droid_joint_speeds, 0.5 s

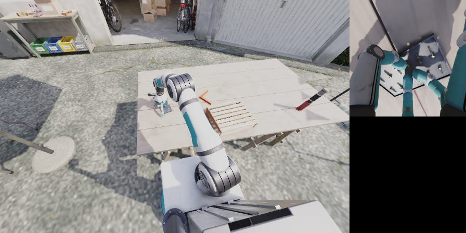R joints -14 60 69 0 52 88, 706 160 774, -1 0 -100, 27 -96 0, 17, tips 0 -17 132, 113 -37 129, 10 14 133, -10 14 133, -113 -37 129. Torso joints 637. Base. Head -11 55. Camera 15 175 1573, 57 -11 -82, -18 -98 0

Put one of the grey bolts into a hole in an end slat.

[0.00, 0.02, 0.00, -0.01, -0.03, 0.00, 0.89, 0.000, 0.000, 0.000, 0.000, 0.000, 0.000, 0.000, 0.000, 0.000, 0.000, 0.000, 0.000, 0.000, 0.000, 0.000, 0.000, 0.000, 0.000, 0.000, 0.00, 0.00]
